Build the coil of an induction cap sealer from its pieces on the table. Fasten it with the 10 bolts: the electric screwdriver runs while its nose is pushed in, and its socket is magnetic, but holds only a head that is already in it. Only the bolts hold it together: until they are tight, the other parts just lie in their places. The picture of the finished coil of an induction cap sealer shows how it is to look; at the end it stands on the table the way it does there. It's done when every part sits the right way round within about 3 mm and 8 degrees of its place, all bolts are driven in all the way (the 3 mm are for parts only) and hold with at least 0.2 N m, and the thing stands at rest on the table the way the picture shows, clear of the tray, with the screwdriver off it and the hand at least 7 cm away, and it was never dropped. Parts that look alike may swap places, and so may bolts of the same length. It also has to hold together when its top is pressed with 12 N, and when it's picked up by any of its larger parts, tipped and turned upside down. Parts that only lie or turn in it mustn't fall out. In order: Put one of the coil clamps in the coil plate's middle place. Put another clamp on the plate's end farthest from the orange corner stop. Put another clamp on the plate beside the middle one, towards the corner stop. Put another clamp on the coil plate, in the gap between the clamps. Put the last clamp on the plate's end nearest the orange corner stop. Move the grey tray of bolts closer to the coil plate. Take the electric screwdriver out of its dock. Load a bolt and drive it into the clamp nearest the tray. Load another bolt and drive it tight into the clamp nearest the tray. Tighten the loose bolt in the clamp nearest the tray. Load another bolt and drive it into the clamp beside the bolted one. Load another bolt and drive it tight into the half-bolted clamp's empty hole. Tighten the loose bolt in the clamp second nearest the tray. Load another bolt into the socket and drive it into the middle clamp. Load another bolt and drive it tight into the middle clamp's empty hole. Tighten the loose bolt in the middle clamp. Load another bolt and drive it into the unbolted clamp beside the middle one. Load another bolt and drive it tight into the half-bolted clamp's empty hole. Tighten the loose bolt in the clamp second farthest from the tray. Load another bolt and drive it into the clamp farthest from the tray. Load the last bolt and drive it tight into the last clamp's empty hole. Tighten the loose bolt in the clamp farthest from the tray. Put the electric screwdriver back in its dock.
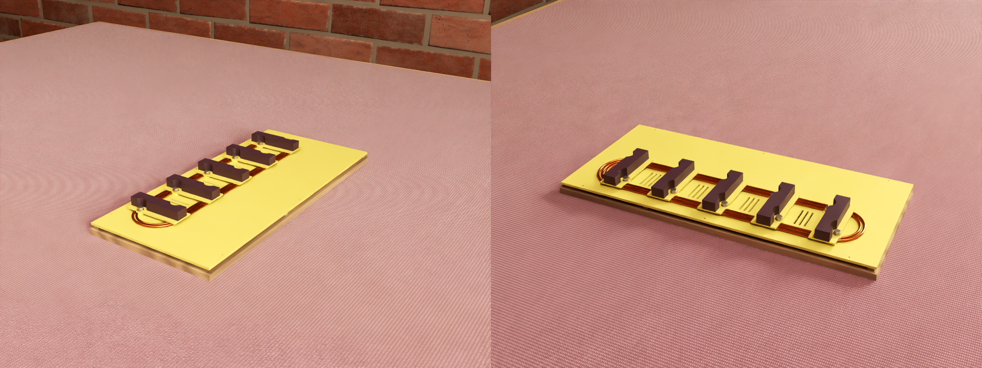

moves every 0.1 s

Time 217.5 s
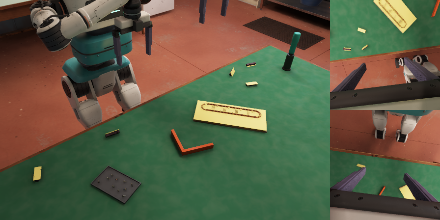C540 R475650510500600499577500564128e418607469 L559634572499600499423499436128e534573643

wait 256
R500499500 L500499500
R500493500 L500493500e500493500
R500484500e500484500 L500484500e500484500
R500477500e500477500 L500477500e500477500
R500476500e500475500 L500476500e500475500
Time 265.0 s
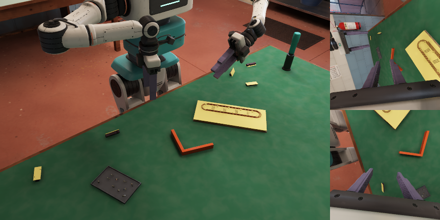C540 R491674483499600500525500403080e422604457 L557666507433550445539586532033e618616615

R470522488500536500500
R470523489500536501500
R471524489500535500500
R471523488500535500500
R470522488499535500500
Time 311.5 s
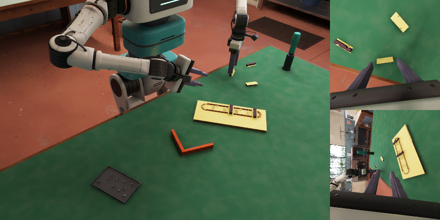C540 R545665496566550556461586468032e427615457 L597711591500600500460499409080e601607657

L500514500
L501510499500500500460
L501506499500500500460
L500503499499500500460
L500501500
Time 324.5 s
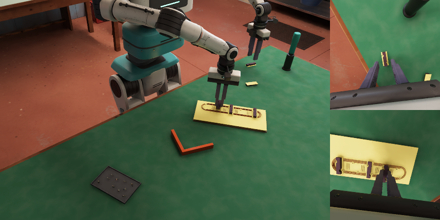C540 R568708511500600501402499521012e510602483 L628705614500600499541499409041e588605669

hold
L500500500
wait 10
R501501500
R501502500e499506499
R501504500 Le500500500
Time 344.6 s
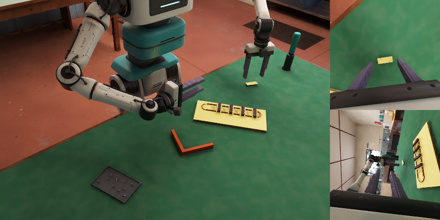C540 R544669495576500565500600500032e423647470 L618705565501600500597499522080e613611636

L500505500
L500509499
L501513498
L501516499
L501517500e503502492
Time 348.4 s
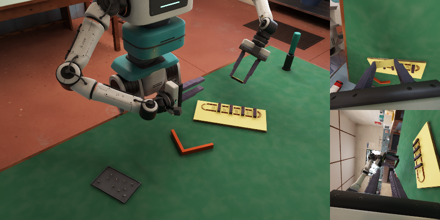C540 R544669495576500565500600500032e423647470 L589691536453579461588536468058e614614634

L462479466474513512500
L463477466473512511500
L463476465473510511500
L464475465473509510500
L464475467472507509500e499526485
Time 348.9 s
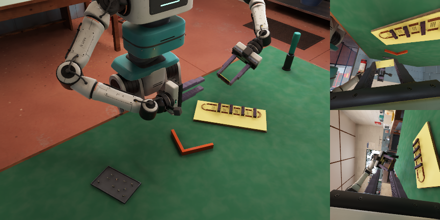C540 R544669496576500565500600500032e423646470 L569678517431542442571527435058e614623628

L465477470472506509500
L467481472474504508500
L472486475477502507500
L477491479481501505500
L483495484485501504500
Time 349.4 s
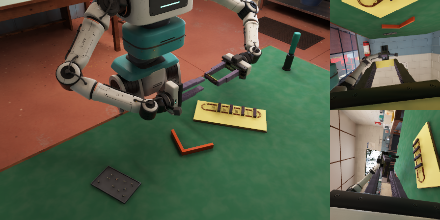C540 R544669495576500565500600500032e423647470 L553670503424506435565504424058e610641618

L488497490490500503500
L493498495495500502500
L497499498498500500500
hold
hold
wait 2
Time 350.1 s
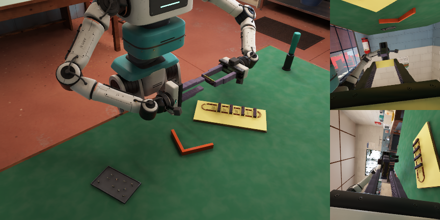C540 R544669496576500565500600500032e423647470 L551670501424500435565500424058e607646616

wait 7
R502500502
R505501504500501500500
R508501506
R510502507499501500500
R511501507
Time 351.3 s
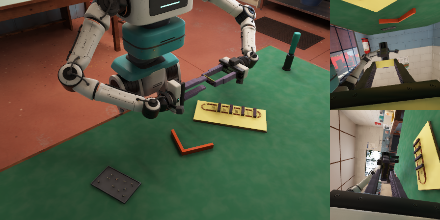C540 R547670498577500564500600500032e424648470 L551670501424501435565500424058e607646616

R511500508
R509500507500501501500
R506501505
R503500503
R502500502
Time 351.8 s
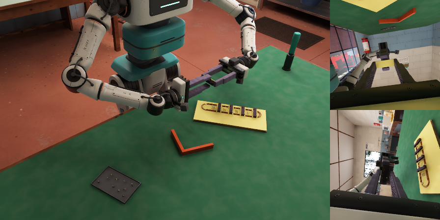C540 R551670501577501563499600499032e427649470 L551670501424500435565500424058e607646616

hold
hold
R500500499500500500468
hold
R500500500
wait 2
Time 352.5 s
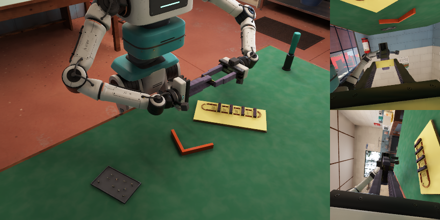C540 R552670501577501563499600499012e427650470 L551670501424500435565500424059e607646616

hold
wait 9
L500500500500500500522
hold
hold
hold
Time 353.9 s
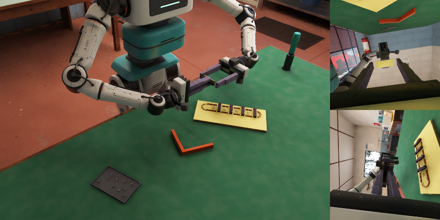C540 R552670501577501563499600499012e427650470 L551670501424500435565500424080e607646616

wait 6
L501500501
L504500504
L509500507
L515500511
L521500516501500499500
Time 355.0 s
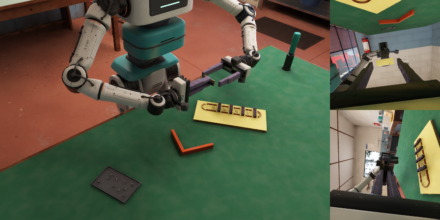C540 R552670501577501563499600499012e427650470 L554670504424500435565500424080e607645619

R500501500499500500500 L528501522502500497500e506481518
R500502501496500499500 L532501527504500495500
R501504502490499499500 L535502529507500492500
R501507503484499499500 L536504530509501489500
R502510503477498499500 L537504531511501487500
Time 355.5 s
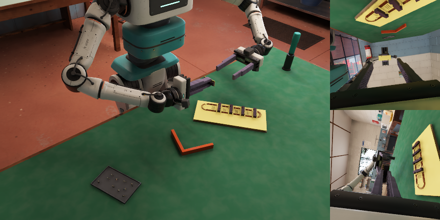C540 R552672502577509563501599485012e427647469 L572671518425517436565500424080e611631630

R502513505471496499500 L537503531512500486484
R503514505467493499500 L538500531513500486500
R503515505465491499500 L539498532514500485500
R502515504466489499500 L539495533515499485500
R501515504467487500500 L539493533515499485500
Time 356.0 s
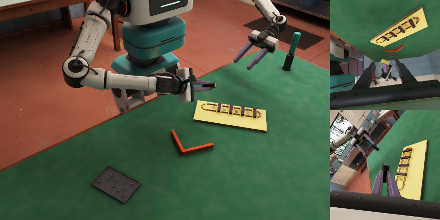C540 R553679505570541558508577436012e433636461 L591671534433548443565501424064e610616642

R501515504467484501500 L539492532516499484500
R501514504468483501500e530476487 L540492532516499484500
R500514503469481502500 L541491533516498484500
R500514502471479504500 L541490533516498484500
R500514502472478505500 L541489531515499484500
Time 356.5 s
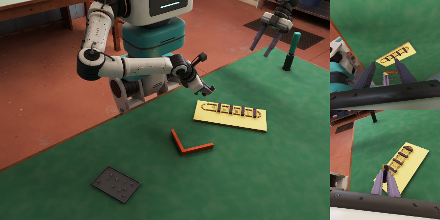C540 R554687507550576542538524411012e449624455 L615665555457582463569504428064e608610646

R500514502473477505500 L541489531515499484500
R500513503475475506500 L540488532515498483500e502493497
R499512503477474508500 L539488533515498483500
R499512502478473509500 L540488534515498484500
R499512503480472510500 L541489534513498485500
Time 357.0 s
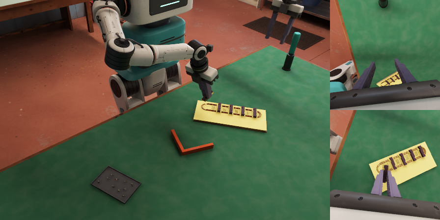C540 R553694509525595520576494435012e473616457 L638658574486598487573502432064e609607645

R500512504483473511500 L540491533510499488500
R500514505485475512500 L538494534508500491500
R503517507488479510500 L538498532505500495500
R505519509493485507500 L539501531503500497500
R505518509496491504500 L538503531
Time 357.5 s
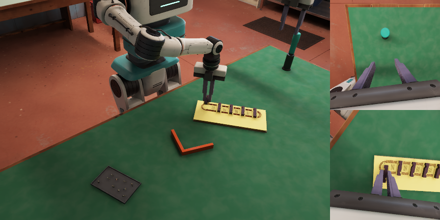C540 R554703512501600501597499475012e495614469 L659656592500600499575499433064e609606645

R504515508498496502500 L535503530
R503509505 L532502526
R501504503 L527501521
L518500514
R500500500 L511500508
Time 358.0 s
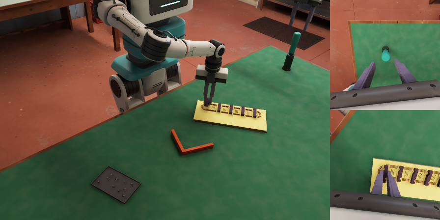C540 R555707515499600499598500478012e498617472 L674656605500600499574500433064e611607642

hold
hold
hold
hold
hold
hold
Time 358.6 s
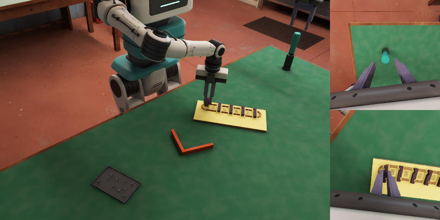C540 R555707514499600499598500478012e498617472 L676656606501600500574499433064e611607641

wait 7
R500501500
R501502500
R501504500
R501506500
R501507500500499500500
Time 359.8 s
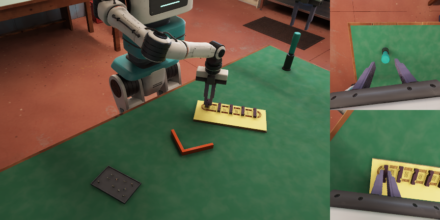C540 R556709514499600499598500478012e499618472 L676656606501600500574499433064e611607641

R500507500
R500507500
R500506500
R500504500
R500502500
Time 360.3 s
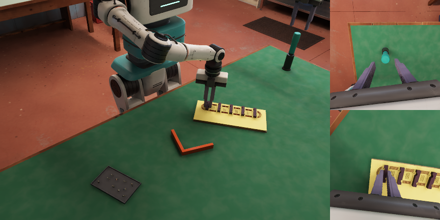C540 R556712514499600499598501479012e499620473 L676656606501600500574499433064e611607641

hold
hold
hold
hold
hold
hold
hold
hold
hold
hold
hold
hold
hold
R500500500
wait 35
R500500500500500500518
hold
hold
hold
hold
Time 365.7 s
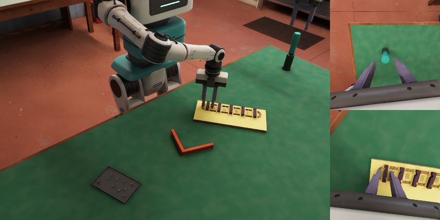C540 R556712514499600499598500479030e499620473 L676656606501600500574499433064e611607641

hold
R500499500
R499494499
R498488497
R494482492500502500500
R488480487500505500540
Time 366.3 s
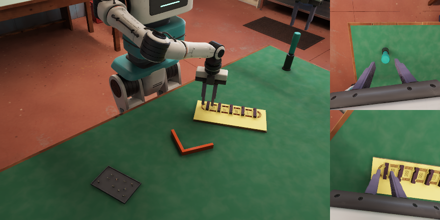C540 R555707513500600499597500478030e497617471 L676656606501600500574499433064e611607641

R482481479500509500540 L500500500
R477485473500513500540
R473490468500517501540
R469496465500519501540e464491480
R468499464500520501540 Le500497501
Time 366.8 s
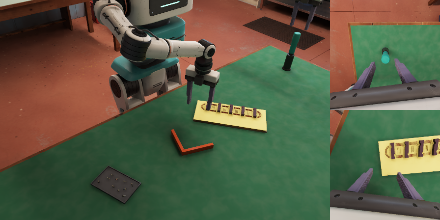C540 R542701497500600499588500453089e481611460 L676657606501600500574499433064e611608641

R468499464500520500533e459495485
R468499463500520500500
R467502464500520501500
R468500463500520501500
R467500463500520501500
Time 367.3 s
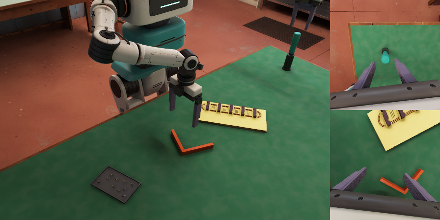C540 R524700477499600500564500423122e457609453 L676657606501600500574499433064e611607641

R467500463500520500500
R468501463500521500500
R468500463500520501500e465496503
R468499462500520501500 Le500498500
R468499462499520500500e469496505
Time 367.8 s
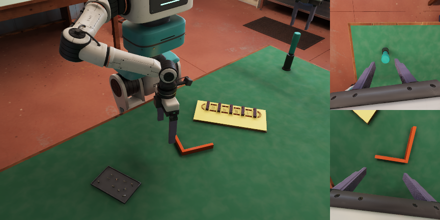C540 R507700456499600500530501405122e436608454 L676656606501600500574499433064e611605642

R468499462499520500500
R469496461500520500500
R467499462500521501500
R468501463500520501500
R469501463500520500500
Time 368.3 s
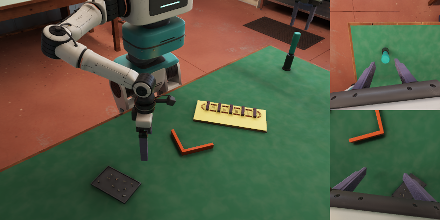C540 R489700435499600501491501400122e422607457 L676656606501600500574499433064e611607641

R468500462499520500500
R468500463499520501500
R469501465499519501500
R472503467499516500500e497499501
R475505471500512500500
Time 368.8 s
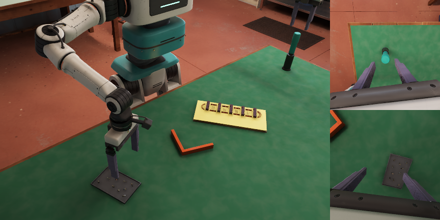C540 R473700416499600501456500410122e417608459 L676656606501600500574499433064e611607641

R479507476500509500500
R485508484
R491507490
R497504495499500500500
R499501499
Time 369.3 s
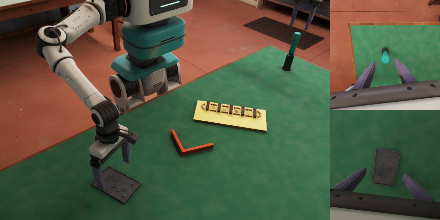C540 R466704407500600501449501414122e418609459 L676657606501600500574499433064e611607641

hold
hold
hold
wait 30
R501501500
R501503500
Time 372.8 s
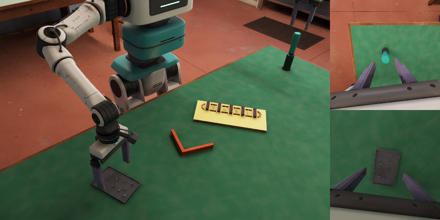C540 R466704407499600501449500414122e418609459 L676656606501600500574499433064e611607641

R501507499
R500512499
R500516499
R500519499
R501518499
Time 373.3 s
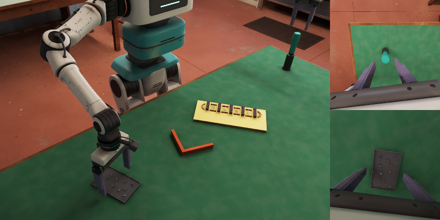C540 R466712407499600501449501414122e420612458 L676656606501600500574499433064e611607641

R501514499
R500510499500500500460
R500506499500500500460
R501503500500500500460
R500502500499500500460
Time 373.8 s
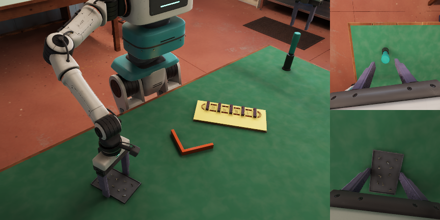C540 R466716407499600501449501414095e423614458 L676657606501600500574499433064e611607641

R500501500499500500460
R500501501500500500490
R500501501500500501490
R500501501500500501490
hold
hold
R500501500500500500500
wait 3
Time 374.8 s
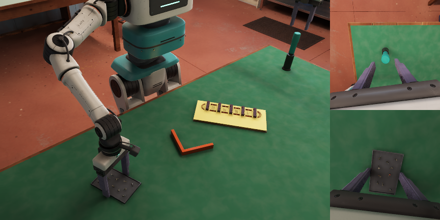C540 R466716407499600501449500414096e423614458 L676657606501600500574499433064e611607641

hold
hold
hold
hold
hold
hold
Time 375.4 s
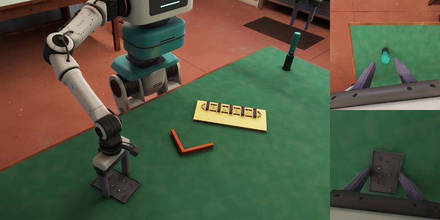C540 R466716407499600501449500414096e423614458 L676657606501600500574499433064e611607641

hold
hold
hold
hold
hold
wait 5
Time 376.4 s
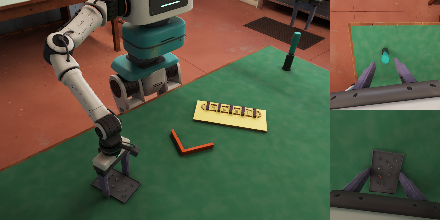C540 R466716407499600501449500414096e423614458 L676657606501600500574499433064e611607641

hold
hold
hold
hold
hold
hold
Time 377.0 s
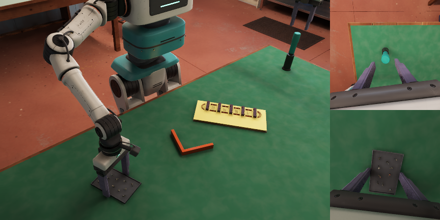C540 R466716407499600501449500414096e423614458 L676657606501600500574499433064e611607641

hold
hold
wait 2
R500498501
R500494502
R501490506500501500500
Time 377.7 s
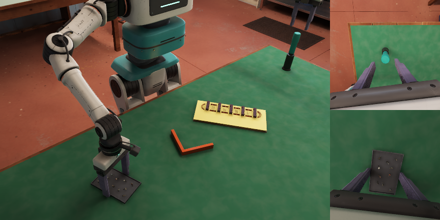C540 R466716407499600501449500414096e422614458 L676657606501600500574499433064e611607641

R504485510500502500500
R509480516500504500500
R511480521500506500500
R514482528500508499500
R516485533500510499500
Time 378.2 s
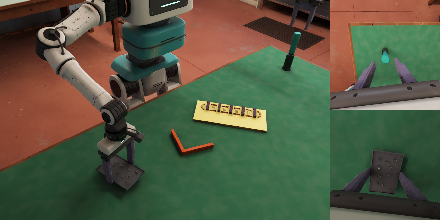C540 R470708417499600501441500419096e416610460 L676656606501600500574499433064e611607641

R518488538500512500500e494493503
R518493541501513500500 Le500498500
R518496542501514500500e499497500
R517496540501514500500
R518497538500512499500
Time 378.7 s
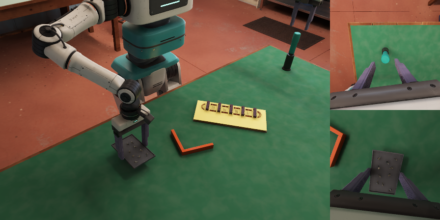C540 R480705438499600500423499436096e414609461 L676656606501600500574499433064e611606641

R516503538501511500500
R515507535501509500500
R513508530501507500500
R510510523501505500500e511503495
R508510517500503500500
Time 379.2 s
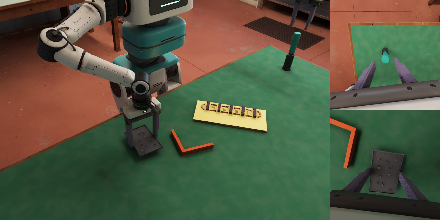C540 R486710455499600501414499449096e419611459 L676656606501600500574499433064e611607641

R505509511500502500500
R502507508
R500504504
R500502502
R500501500
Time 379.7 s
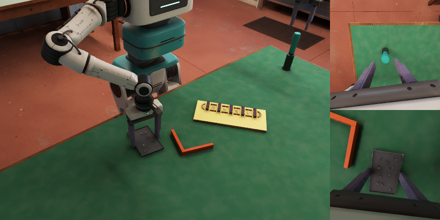C540 R488715459499600501413499451096e422613458 L676656606501600500574499433064e611607641

R500500500
hold
hold
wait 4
R500501500500500500520
hold
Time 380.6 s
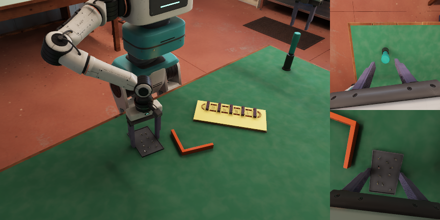C540 R488716459499600501413500451096e421613458 L676656606501600500574499433064e611607641

hold
hold
hold
R500497500
R500493500
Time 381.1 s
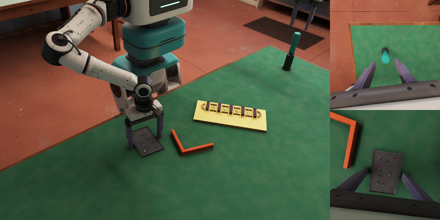C540 R488716459499600501413500451116e422613458 L676657606501600500574499433064e611607641

R500487500
R500483501
R499480500
R499480500
R500485500
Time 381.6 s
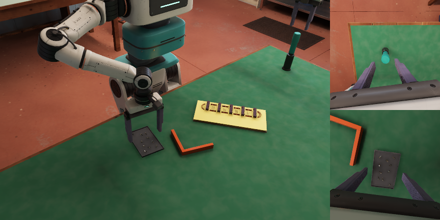C540 R488706459499600501413500451116e418610459 L676657606501600500574499433064e611607641

R500490500
R500495499
R500498500
hold
hold
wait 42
